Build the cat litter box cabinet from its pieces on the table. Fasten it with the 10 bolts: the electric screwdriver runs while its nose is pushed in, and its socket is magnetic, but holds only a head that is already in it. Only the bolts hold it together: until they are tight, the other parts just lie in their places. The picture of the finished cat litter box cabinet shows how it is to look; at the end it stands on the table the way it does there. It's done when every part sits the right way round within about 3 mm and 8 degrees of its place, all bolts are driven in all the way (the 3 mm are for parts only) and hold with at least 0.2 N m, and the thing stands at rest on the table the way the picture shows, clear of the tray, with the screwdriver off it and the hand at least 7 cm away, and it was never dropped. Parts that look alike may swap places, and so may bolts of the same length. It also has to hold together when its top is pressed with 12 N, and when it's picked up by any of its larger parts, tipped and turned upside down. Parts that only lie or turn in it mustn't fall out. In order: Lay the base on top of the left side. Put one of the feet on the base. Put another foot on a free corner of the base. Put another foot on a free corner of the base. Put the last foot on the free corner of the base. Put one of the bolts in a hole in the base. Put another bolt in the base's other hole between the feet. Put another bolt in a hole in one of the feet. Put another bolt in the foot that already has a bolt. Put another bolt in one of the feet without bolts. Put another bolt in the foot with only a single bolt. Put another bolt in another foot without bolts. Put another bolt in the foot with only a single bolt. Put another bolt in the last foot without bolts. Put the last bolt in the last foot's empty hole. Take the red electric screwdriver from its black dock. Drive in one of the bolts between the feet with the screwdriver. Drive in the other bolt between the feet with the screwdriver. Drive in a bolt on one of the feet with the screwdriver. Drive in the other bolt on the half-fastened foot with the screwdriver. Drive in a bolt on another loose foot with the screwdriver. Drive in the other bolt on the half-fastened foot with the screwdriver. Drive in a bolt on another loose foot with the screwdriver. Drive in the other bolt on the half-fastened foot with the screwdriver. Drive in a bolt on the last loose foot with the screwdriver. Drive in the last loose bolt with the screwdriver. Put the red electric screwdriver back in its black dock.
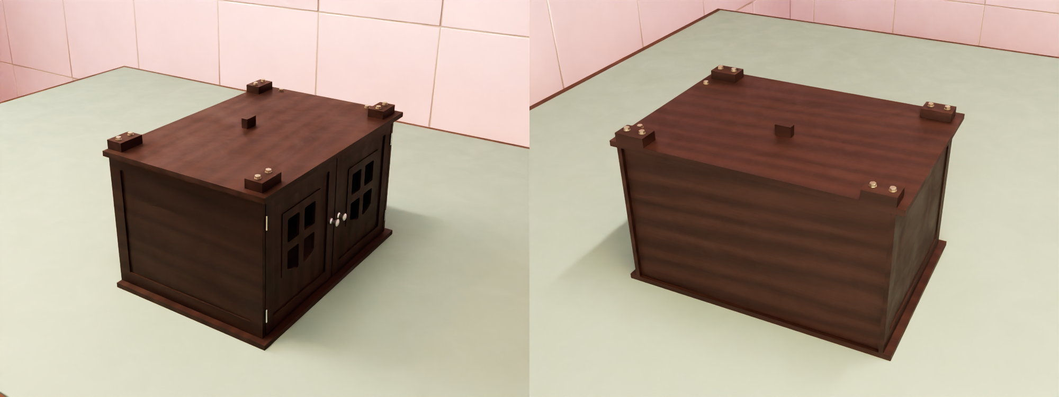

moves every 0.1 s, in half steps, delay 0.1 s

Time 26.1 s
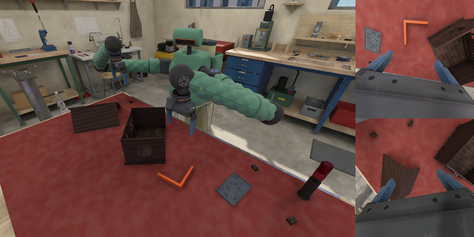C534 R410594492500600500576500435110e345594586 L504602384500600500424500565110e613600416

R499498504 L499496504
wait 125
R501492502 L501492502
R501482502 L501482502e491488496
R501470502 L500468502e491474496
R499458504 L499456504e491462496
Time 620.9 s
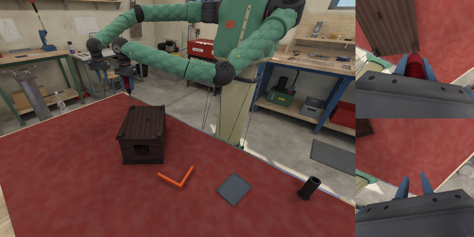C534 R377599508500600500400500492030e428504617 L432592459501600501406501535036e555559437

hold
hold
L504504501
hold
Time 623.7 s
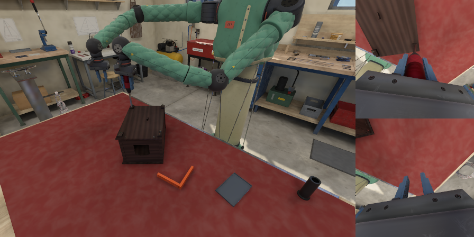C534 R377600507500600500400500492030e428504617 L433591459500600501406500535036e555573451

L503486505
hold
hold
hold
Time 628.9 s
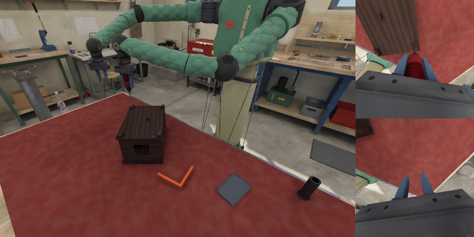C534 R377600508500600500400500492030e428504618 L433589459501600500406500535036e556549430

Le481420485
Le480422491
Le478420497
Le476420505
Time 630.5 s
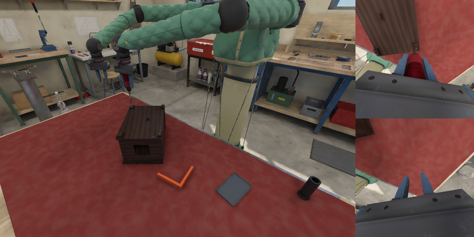C534 R377599508500600500400500492030e428504618 L433589459501600501406500535036e551501422

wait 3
L503490503
L501482513
L500478516e477502527
Re495508476 L501484513
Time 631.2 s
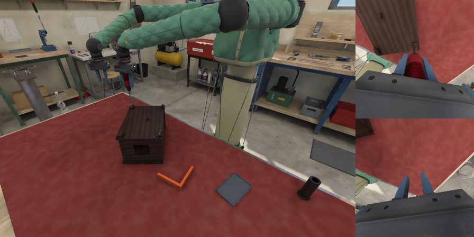C534 R377600508500600500400500492030e428504618 L432588460501600501406500535036e551500422

hold
L502490500500500500500
hold
hold
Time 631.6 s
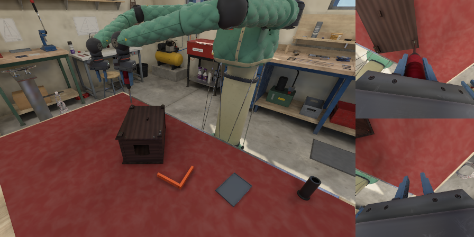C534 R377599508500600500400500492030e428504618 L432586462501600501406500535036e550498423

hold
hold
hold
hold
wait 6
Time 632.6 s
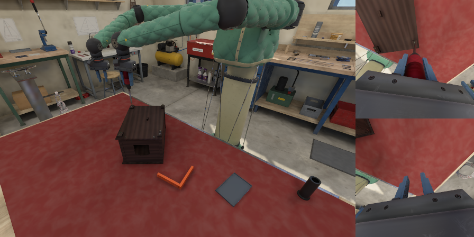C534 R377600508500600500400500492030e428504618 L432587461501600501406500535036e550498424

L503496503
L502500509
L501504513
L502506511
L503506505
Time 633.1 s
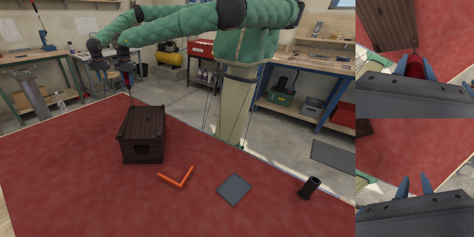C534 R377599508500600500400500492030e428504618 L432588463501600501406501535036e549499424

L504504501
L504500499
L502498499
hold
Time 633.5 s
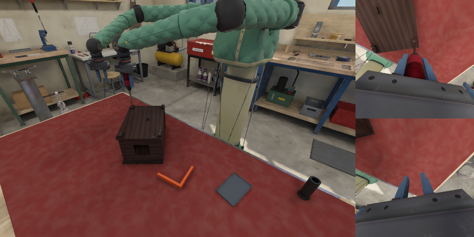C534 R377600508500600500400500492030e428504618 L432590463501600501406501535036e549500425

L505496503
L507496506
hold
L503494503
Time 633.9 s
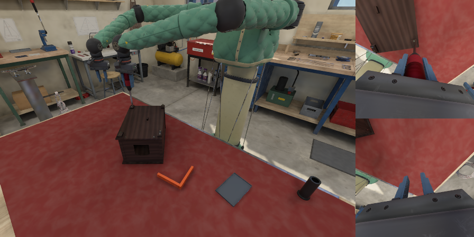C534 R377599508500600500400500492030e428504618 L432590464501600501406500535036e549500425

L502494500
L500494498
L503494497
hold
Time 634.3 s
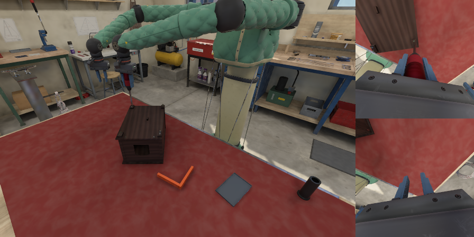C534 R377600508500600500400500492030e428504618 L432590464501600501406501535036e549501425

L506496499
L508496500
L508494502
hold
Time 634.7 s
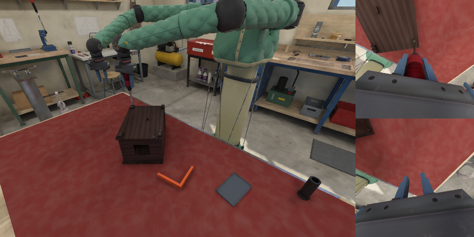C534 R377599508500600500400500492030e428504618 L432590463500600501406500535036e549501424

L503494503
L501496504
L501496502
L502496499
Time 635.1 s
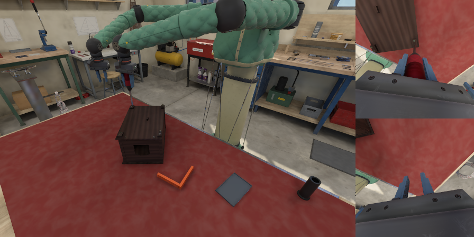C534 R377599508500600500400500492030e428504618 L432590464501600501406500535036e549501424

hold
hold
hold
hold
L504496501
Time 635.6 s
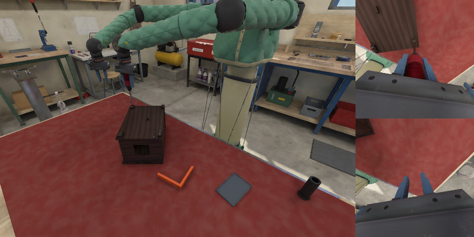C534 R377599508500600500400500492030e428504618 L432590464501600501406501535036e549501424

L504500501
L504502501
hold
L504504501
hold
